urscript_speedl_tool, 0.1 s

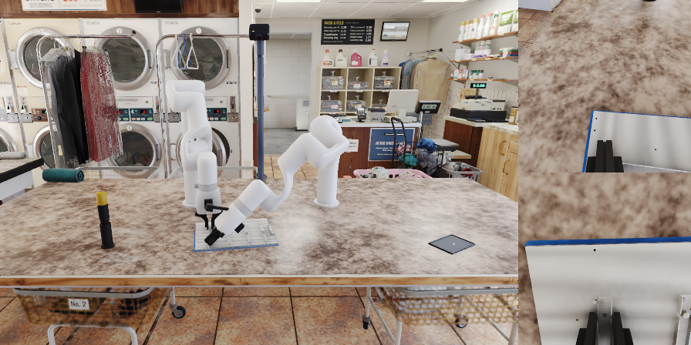R -206 592 1339, 1 100 0, 99 -1 14, 11. L -178 588 1188, -71 68 -20, -25 2 97, 0. Camera 627, 0 27 96, 100 0 0

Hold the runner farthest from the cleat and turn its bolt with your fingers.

speedl(in_tool([0.000, 0.035, -0.005, -0.01, 0.00, 0.10]), a=5) # right
rq_move(255) # right
speedl(in_tool([0.000, 0.000, 0.000, 0.02, 0.03, -0.05]), a=5) # left
rq_move(255) # left
